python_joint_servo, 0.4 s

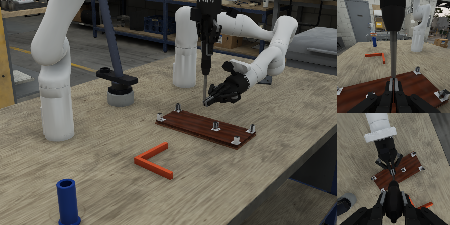R joints 34 25 -22 82 9 74 5, 373 23 275, 0 0 -100, 87 -49 0, 28. L joints -43 98 -74 113 27 32 85, 378 45 88, -25 -93 -29, -97 26 0, 2. Camera 1074 -1027 571, -58 72 -38, 77 63 1
right.servo_j([0.598, 0.440, -0.376, 1.435, 0.163, 1.293, 0.079])
right.gripper.move(0.028)
left.servo_j([-0.757, 1.712, -1.290, 1.968, 0.474, 0.565, 1.490])
left.gripper.move(0.002)

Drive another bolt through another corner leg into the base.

right.servo_j([0.603, 0.435, -0.375, 1.444, 0.166, 1.288, 0.072])
right.gripper.move(0.000)
left.servo_j([-0.761, 1.714, -1.292, 1.967, 0.472, 0.571, 1.492])
left.gripper.move(0.000)
